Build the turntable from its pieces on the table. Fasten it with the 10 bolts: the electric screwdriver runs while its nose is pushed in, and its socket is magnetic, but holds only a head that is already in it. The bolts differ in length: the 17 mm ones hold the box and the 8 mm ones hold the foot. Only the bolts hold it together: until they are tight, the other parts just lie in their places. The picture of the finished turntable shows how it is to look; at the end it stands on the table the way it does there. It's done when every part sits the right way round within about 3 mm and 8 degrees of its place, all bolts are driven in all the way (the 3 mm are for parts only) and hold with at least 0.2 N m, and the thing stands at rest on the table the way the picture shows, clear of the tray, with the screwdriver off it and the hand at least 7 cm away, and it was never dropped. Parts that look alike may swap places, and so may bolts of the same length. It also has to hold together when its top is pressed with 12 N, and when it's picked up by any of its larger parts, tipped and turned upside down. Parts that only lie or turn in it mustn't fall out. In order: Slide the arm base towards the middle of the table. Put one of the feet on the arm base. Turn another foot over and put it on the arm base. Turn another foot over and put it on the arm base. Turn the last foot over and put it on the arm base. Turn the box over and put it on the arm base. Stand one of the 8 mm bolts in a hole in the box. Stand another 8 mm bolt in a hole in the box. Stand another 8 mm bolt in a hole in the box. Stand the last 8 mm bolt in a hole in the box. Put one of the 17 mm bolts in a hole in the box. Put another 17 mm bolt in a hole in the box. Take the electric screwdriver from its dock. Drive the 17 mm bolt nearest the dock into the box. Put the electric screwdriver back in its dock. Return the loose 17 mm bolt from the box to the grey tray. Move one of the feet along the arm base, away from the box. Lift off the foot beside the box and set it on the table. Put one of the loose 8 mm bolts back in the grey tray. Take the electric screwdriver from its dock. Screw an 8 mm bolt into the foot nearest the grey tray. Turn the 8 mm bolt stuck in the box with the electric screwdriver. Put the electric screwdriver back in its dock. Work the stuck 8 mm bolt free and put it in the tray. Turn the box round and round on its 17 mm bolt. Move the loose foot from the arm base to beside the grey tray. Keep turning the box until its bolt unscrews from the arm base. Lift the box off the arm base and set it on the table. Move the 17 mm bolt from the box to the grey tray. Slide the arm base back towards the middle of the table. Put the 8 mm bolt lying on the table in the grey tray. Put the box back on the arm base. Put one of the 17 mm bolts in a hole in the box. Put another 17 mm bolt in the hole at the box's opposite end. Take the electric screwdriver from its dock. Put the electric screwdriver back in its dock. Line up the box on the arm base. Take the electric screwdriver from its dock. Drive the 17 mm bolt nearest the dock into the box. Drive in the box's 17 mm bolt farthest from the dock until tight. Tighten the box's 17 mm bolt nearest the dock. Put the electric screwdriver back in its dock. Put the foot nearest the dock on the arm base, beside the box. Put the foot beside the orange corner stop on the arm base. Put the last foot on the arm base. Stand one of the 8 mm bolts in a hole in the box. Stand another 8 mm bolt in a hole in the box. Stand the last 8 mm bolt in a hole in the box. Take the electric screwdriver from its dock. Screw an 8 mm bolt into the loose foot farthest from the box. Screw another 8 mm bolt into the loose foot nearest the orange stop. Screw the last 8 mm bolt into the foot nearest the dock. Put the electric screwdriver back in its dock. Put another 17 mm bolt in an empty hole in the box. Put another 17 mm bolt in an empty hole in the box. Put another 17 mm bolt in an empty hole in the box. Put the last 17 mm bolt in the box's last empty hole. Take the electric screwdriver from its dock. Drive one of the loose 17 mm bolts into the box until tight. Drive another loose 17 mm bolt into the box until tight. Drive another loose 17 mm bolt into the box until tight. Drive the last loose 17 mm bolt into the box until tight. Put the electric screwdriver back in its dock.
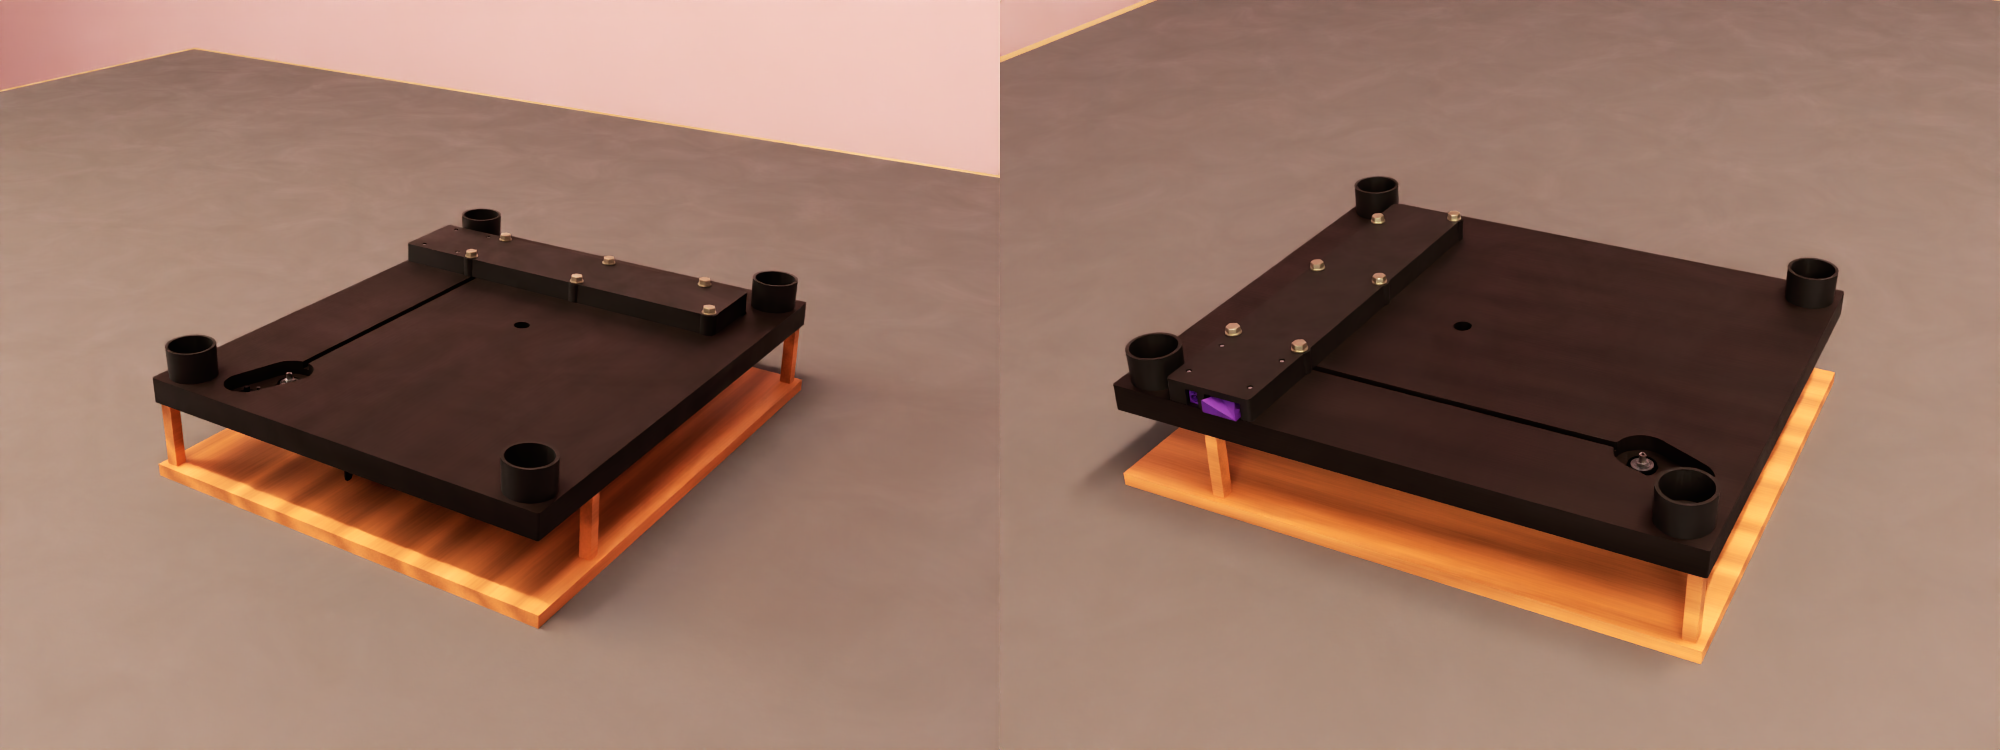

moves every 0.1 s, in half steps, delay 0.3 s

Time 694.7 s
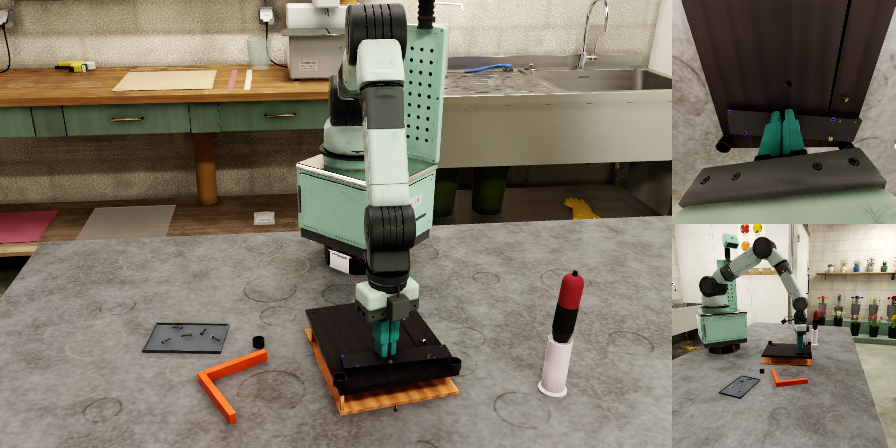C524 R526664482500600500593500537006e523539529

hold
hold
hold
hold
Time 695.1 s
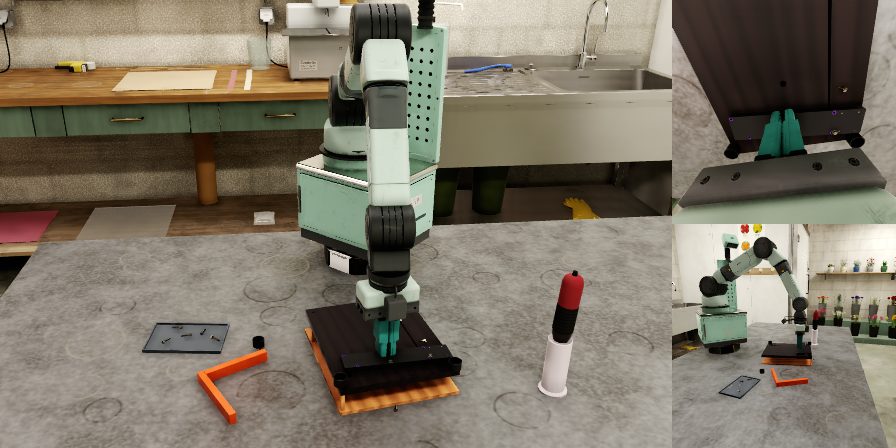C524 R527664482501600500596499528006e523539529

hold
hold
hold
hold
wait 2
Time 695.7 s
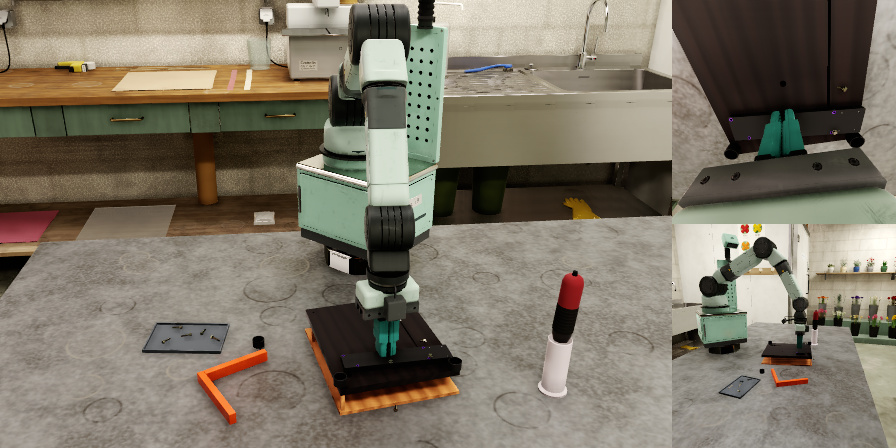C524 R527664482501600501596499528006e523539529

hold
hold
hold
hold
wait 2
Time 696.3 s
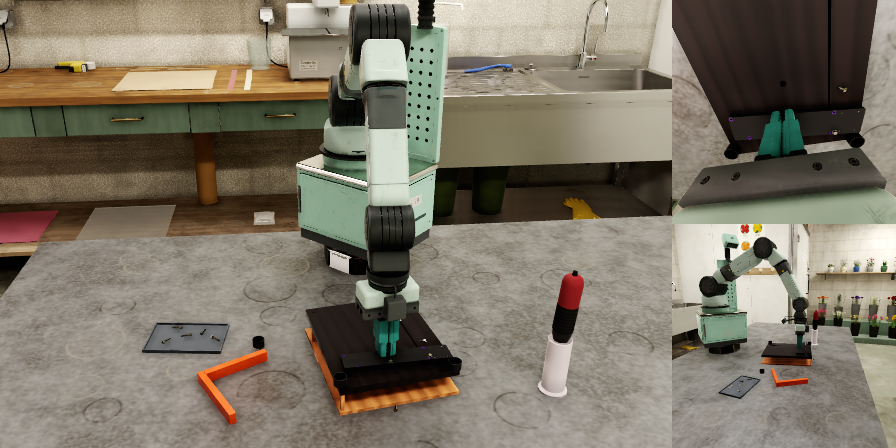C524 R527664482500600501596499528006e523539529

hold
hold
hold
hold
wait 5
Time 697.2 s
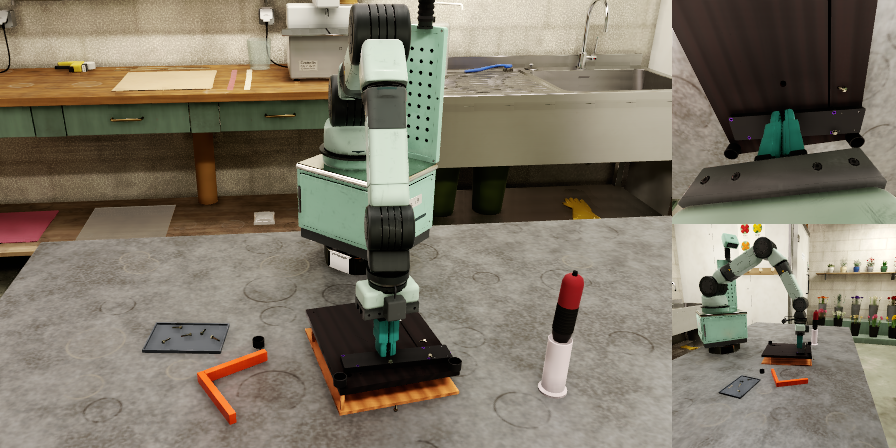C524 R527664482501600501596499528006e523539529

hold
hold
hold
hold
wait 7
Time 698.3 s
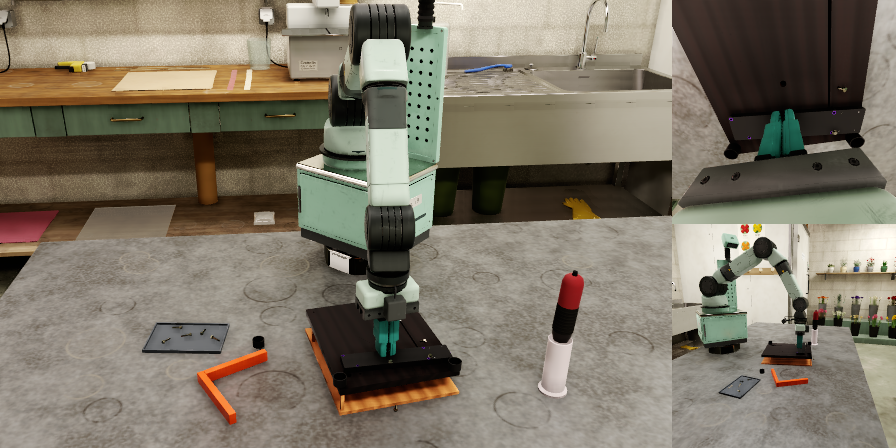C524 R527664482501600501596499528006e523539529

hold
hold
hold
hold
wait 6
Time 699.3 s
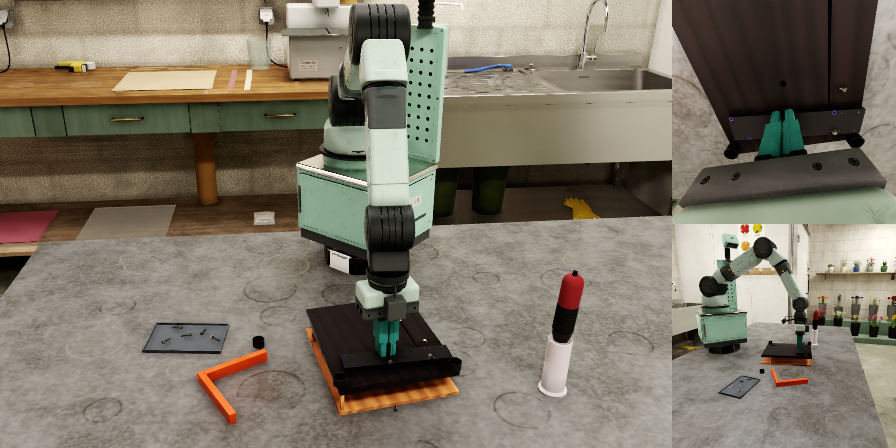C524 R527664482501600501596499528006e523539529

hold
hold
hold
hold
hold
hold
R500500500
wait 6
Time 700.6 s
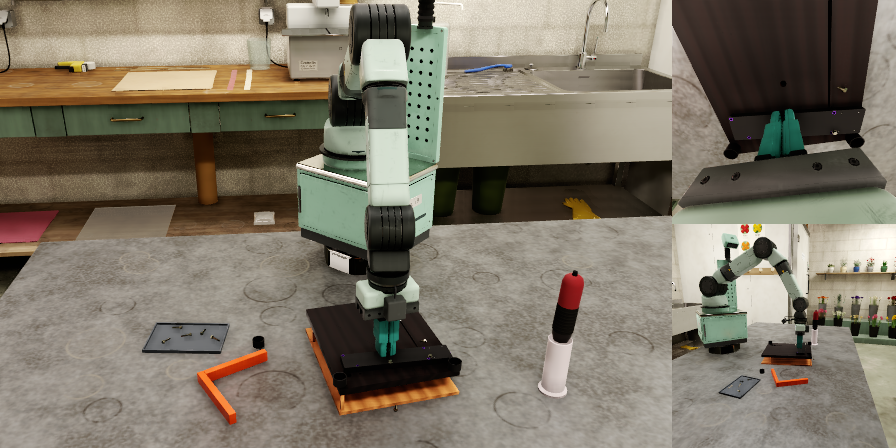C524 R527664482501600501596499528006e523539529

hold
hold
hold
hold
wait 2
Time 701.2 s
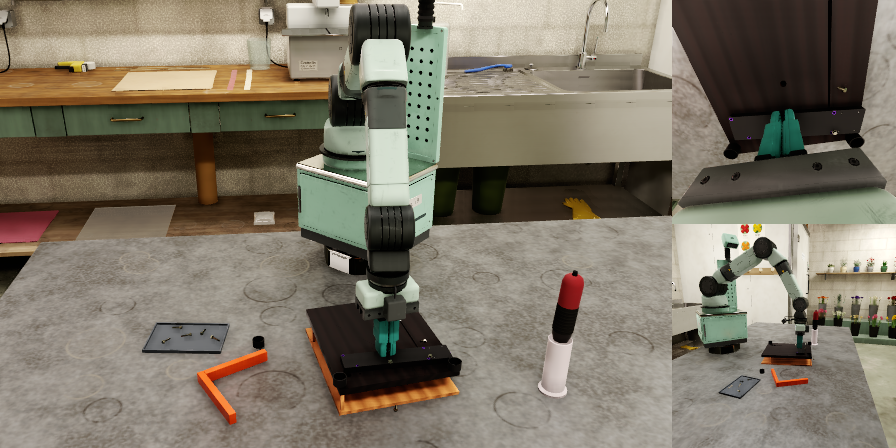C524 R527664482501600501596499528006e523539529

R500500500500494500500
R500500500500482500500
R500500500500472500500
R500500500500470500500
R500500500500470500500
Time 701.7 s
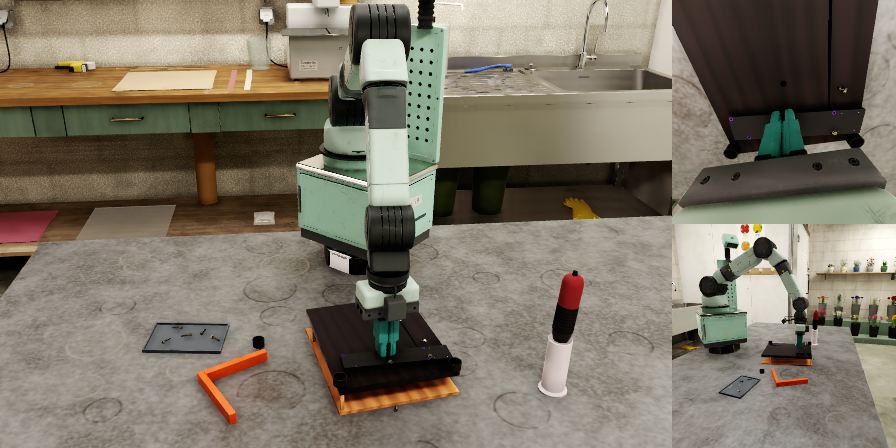C524 R527664482500600501595499531006e522539529

R500500500500470500500
R501500502500478500500
hold
hold
